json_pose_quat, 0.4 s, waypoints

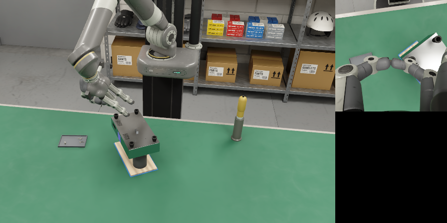R 505 -181 202, -41 7 -91, 18 98 0, 0, tips 0 -13 158, 30 115 165, 0 9 160, -30 116 164. Base. Camera 1739 199 1031, -82 -8 -56, -11 99 3
{"arm": {"position": [0.505, -0.181, 0.202], "rotation": [0.211, -0.089, -0.973, -0.019], "gripper": 0.000, "thumb": [0.000, -0.013, 0.158], "index": [0.030, 0.115, 0.165], "middle": [0.000, 0.009, 0.160], "ring": [-0.030, 0.116, 0.164]}, "base": [0.000, 0.000, 0.000]}

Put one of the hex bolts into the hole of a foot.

{"arm": {"position": [0.500, -0.151, 0.204], "rotation": [0.273, 0.114, -0.955, 0.035], "thumb": [0.000, -0.013, 0.157], "index": [0.030, 0.120, 0.161], "middle": [0.000, 0.008, 0.159]}}
